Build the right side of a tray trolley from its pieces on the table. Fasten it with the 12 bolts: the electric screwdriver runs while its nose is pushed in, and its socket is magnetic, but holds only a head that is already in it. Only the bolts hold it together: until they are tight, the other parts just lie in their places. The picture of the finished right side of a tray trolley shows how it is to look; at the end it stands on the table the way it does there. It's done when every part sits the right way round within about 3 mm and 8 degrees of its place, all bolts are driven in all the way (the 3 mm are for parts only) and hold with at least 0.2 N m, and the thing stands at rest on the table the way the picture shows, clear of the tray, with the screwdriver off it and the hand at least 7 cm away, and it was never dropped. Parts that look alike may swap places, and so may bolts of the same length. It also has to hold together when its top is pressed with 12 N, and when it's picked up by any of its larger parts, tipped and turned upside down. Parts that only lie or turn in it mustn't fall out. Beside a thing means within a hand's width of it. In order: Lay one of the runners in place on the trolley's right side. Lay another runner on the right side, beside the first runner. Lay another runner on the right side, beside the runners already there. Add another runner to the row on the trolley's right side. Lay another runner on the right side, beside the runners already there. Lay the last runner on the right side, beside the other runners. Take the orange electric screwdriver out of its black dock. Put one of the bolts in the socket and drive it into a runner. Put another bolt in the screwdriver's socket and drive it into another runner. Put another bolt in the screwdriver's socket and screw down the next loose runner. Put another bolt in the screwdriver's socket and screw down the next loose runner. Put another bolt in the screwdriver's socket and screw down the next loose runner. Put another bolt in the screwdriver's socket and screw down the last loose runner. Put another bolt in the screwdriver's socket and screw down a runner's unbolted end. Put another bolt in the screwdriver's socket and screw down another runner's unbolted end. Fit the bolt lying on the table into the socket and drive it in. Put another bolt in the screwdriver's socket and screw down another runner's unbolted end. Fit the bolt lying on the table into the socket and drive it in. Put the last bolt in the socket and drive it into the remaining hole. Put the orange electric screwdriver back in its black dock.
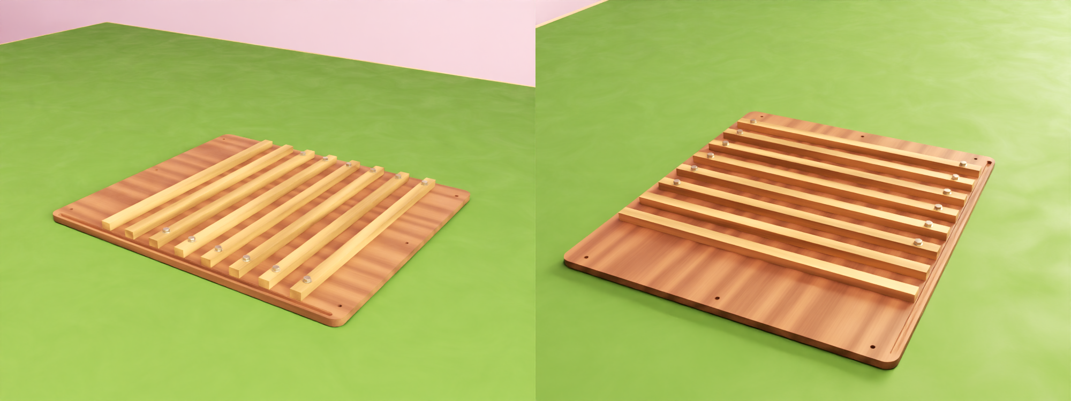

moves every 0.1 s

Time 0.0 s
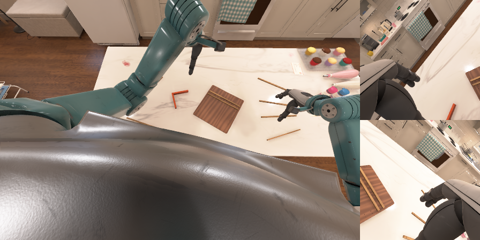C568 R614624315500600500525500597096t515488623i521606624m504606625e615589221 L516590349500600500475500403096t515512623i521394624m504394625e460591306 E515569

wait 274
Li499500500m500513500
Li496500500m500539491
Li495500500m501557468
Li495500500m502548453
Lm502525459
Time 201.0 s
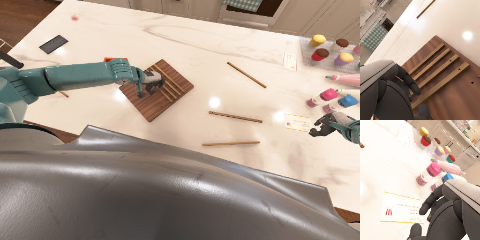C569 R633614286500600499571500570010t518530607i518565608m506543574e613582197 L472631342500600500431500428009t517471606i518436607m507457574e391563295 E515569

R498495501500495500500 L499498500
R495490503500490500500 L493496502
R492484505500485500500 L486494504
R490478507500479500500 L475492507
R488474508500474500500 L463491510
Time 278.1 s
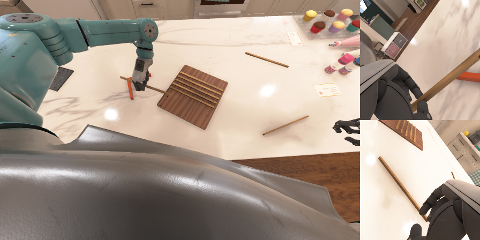C569 R655615277500600500443501582010t517529607i517565608m506543574e635539206 L459619338500600500533500594000t518465606i519446608m506456569e423551322 E515569

B517449449
B515454454
B512464464
B508477477
hold
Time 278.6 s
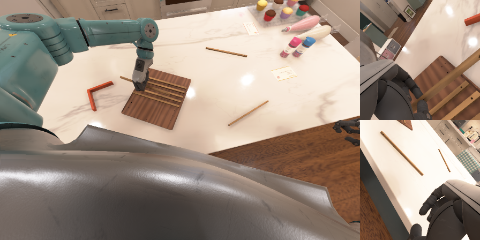C568 R658615283500600500442500581010t517529607i517565608m506543574e636539213 L461619341499600500532500595000t518465606i519446608m506456569e421551323 E514569

hold
R498498500
hold
hold
hold
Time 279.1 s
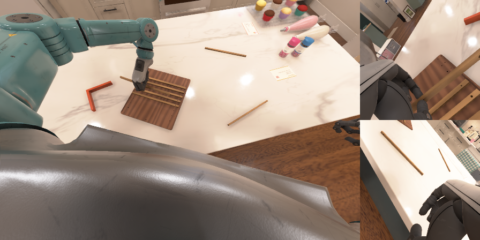C568 R658615283500600500442500581010t517529607i517565608m506543574e636539214 L461619341500600500532500595000t518465606i519446608m506456569e420551323 E515569

hold
hold
hold
hold
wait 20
L501502497
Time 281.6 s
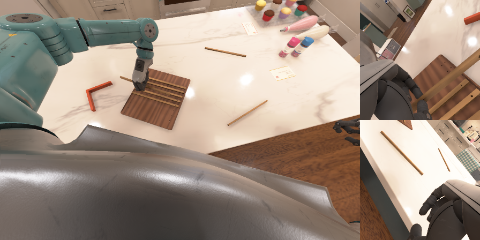C568 R658615283500600500442500581010t517529607i517565608m506543574e636539214 L461619341500600500532500595000t518465606i519446608m506456569e420551323 E515569

L503507491501500499500
L506514481503499499500
L510521469504499499500
L512525465504499498500
L511527469504499498500
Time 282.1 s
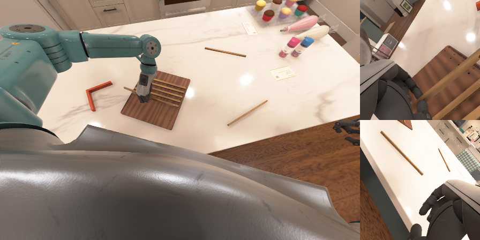C568 R658615283500600500442500581010t517529607i517565608m506543574e636539214 L465628329502600506531494595000t518465606i519446608m506456569e417555320 E515569

L507525478503499499500
L503520489501499499500
L501514496
L500508499
L500504500
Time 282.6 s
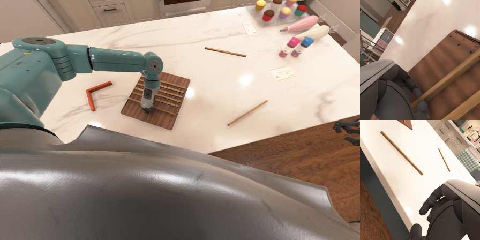C568 R658615283500600500442500581010t517529607i517565608m506543574e636539214 L467637323503600508530491595000t518465606i519446608m506456569e417560318 E515569

hold
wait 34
Lt500499499
Lt500499500i500501500
Lt500499500
Lt500501500i500499500
